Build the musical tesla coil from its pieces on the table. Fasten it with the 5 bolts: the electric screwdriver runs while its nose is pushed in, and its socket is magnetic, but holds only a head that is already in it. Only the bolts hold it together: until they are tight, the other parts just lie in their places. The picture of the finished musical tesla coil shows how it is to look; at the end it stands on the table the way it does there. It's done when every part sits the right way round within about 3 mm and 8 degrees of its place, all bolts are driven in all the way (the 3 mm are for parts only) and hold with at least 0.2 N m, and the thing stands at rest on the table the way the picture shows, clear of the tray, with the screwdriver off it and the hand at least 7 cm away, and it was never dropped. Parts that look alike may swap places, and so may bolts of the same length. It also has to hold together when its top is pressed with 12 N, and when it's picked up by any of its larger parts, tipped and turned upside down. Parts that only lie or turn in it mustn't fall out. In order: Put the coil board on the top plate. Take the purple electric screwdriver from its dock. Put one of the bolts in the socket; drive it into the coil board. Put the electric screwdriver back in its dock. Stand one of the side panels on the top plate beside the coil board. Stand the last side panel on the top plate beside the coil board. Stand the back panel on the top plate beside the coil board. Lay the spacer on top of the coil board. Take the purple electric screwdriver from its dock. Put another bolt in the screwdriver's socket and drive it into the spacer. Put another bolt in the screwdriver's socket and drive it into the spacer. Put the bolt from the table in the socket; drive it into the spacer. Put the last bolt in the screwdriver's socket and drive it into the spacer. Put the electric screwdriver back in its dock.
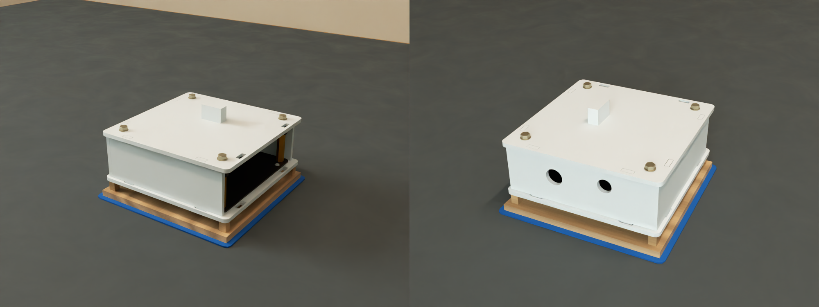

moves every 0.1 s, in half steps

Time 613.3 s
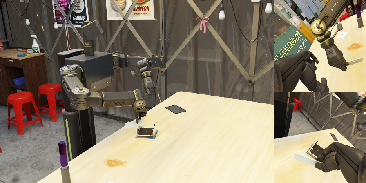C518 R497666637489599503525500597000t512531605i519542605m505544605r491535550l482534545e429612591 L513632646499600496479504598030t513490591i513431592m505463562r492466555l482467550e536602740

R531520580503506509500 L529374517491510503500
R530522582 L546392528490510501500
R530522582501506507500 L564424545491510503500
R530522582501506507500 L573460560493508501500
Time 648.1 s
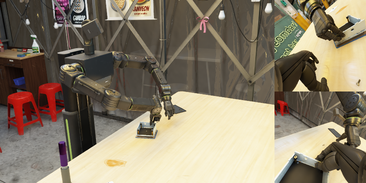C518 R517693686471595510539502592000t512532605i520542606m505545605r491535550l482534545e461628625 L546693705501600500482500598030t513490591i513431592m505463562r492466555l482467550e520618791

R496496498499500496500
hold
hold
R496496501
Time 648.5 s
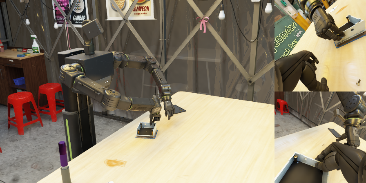C518 R517692685473596509539502592000t512532605i520542606m505545605r491535550l482534545e461627624 L546693705501600500482500598030t513490591i513431592m505463562r492466555l482467550e520618791

hold
hold
hold
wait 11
Rt501507498
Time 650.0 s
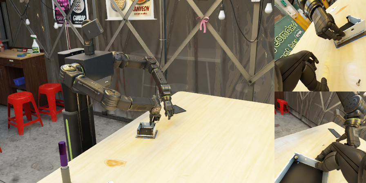C518 R517692686473596509539502592000t512532605i520542606m505545605r491535550l482534545e461627624 L546693705501600500482500598030t513490591i513431592m505463562r492466555l482467550e520618791

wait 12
Rt502507498
hold
hold
hold
Rt501507498
hold
hold
hold
hold
hold
hold
hold
R499498499503500500500
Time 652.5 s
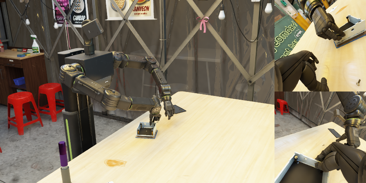C518 R517692686473596509539502592000t512532605i520542606m505545605r491535550l482534545e461627624 L546693705501600500482500598030t513490591i513431592m505463562r492466555l482467550e520618791

hold
hold
R499498499501500501500
hold
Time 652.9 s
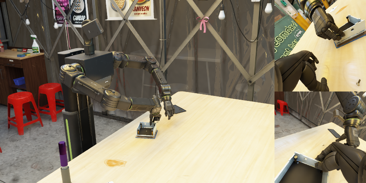C518 R517692685473596510539501592000t512532605i520542606m505545605r491535550l482534545e461627624 L546693705501600500482500598030t513490591i513431592m505463562r492466555l482467550e520618791

hold
R497498500
hold
hold
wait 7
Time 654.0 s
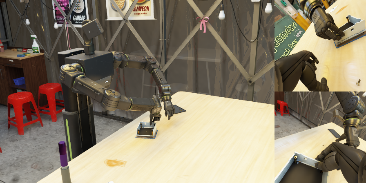C518 R517692686472596511539501592000t512532605i520542606m505545605r491535550l482534545e461627625 L546693705501600500482500598030t513490591i513431592m505463562r492466555l482467550e520618791

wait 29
R497500500500498500500
R496500501
R496502501
R497502500500498500500
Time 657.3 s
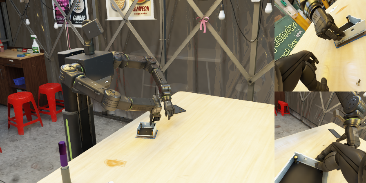C518 R517692686472595510538501593000t512532605i520542606m505545605r491535550l482534545e461628625 L546693705501600500482500598030t513490591i513431592m505463562r492466555l482467550e520618791

hold
hold
R499500499
hold
R499500499
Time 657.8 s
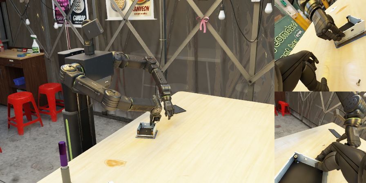C518 R517693686472595510537501593000t512532605i520542606m505545605r491535550l482534545e461628625 L546693705501600500482500598030t513490591i513431592m505463562r492466555l482467550e520618791

R499500499
hold
hold
R494498500
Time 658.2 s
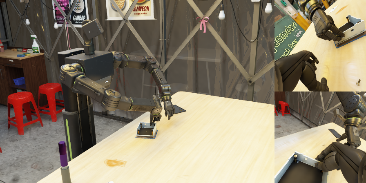C518 R518693685472595510537501593000t512532605i520542606m505545605r491535550l482534545e461628626 L546693705501600500482500598030t513490591i513431592m505463562r492466555l482467550e520618791

hold
R494498500
hold
hold
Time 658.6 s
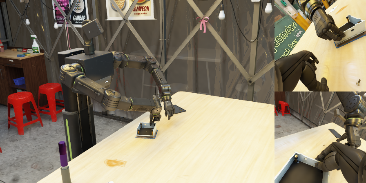C518 R517693686472595510537501593000t512532605i520542606m505545605r491535550l482534545e461628625 L546693705501600500482500598030t513490591i513431592m505463562r492466555l482467550e520618791

R497500500
hold
R497502500
R497502500t500506498
R499502499
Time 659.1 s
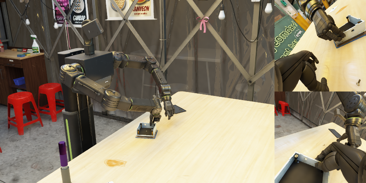C518 R517693686472595510537501593000t512532605i520542606m505545605r491535550l482534545e461628625 L546693705501600500482500598030t513490591i513431592m505463562r492466555l482467550e520618791

R499502499
R497502500
R497502500
hold
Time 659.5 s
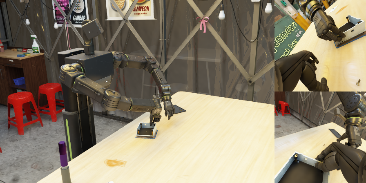C518 R517694686472595510537501593000t512532605i520542606m505545605r491535550l482534545e461628626 L546693705501600500482500598030t513490591i513431592m505463562r492466555l482467550e520618791

hold
hold
hold
Rt501507498
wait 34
Rt501506498
Rt500503500m500499500
Rt500499500i500501500m500501500
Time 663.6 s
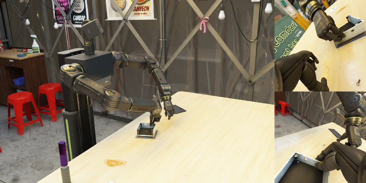C518 R517694686472595510537501593000t512531605i520542606m505545605r491535550l482534545e461628626 L546693705501600500482500598030t513490591i513431592m505463562r492466555l482467550e520618791

Rt500499500
Rt500499500i500503501m500502500
Rt500498500i500505501m500503500
Rt500496500i501506501m500505500
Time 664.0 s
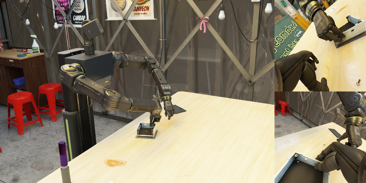C518 R517694686472595510537501593004t511529605i519544606m505547605r491535550l482534545e461628626 L546693705501600500482500598030t513490591i513431592m505463562r492466555l482467550e520618791

Rt501491499i500514499m500509500r500500502l500500501
Rt501494499i500512499r500500503l500500502
Ri500511500l500500503
Ri500504499
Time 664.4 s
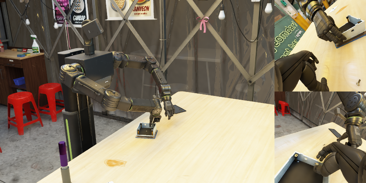C518 R517694686472595510537501593020t512523604i520556606m505555605r491535553l482533548e461628626 L546693705501600500482500598030t513490591i513431592m505463562r492466555l482467550e520618791

Rr500500502
Ri500499499l500500501
hold
hold
Rr500499501l500500501
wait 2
Rl501499500
hold
R497496500
R497488500
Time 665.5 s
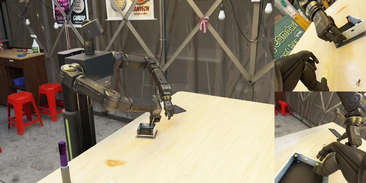C518 R517694686472595510537501593020t513522604i520556605m505556605r491534555l482533550e461628626 L546693705501600500482500598030t513490591i513431592m505463562r492466555l482467550e520618791

R497474500
R499454499
R499440499
R499434499
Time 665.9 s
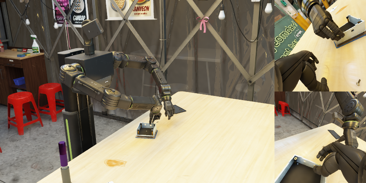C518 R518688685472596510537501593020t513522604i520556605m505556605r491534555l482533550e461625624 L546693705501600500482500598030t513490591i513431592m505463562r492466555l482467550e520618791

R497438500
R497450500
R497464500
hold
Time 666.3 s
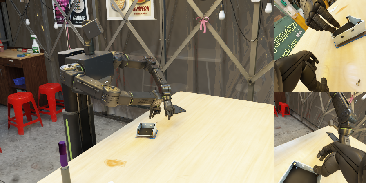C518 R518680685472596510537501593020t513522604i520556605m505556605r491534555l482533550e462621621 L546693705501600500482500598030t513490591i513431592m505463562r492466555l482467550e520618791

hold
hold
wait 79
L497496500
L497486500
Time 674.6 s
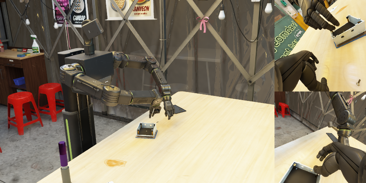C518 R518679685472595510537501593020t513522604i520556605m505556605r491534555l482533550e462620621 L546693705501600500482500598030t513490591i513431592m505463562r492466555l482467550e520618791

L499468499
L499442499
L497424497
L496424498
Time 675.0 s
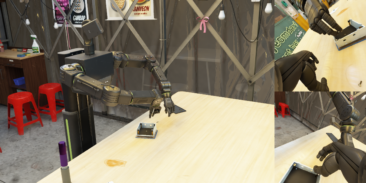C518 R518679685472595510537501593020t513522604i520556605m505556605r491534555l482533550e462620621 L546686704501600500482501598030t513490591i513431592m505463562r492466555l482467550e519615793

L497438500
L496460498
hold
hold
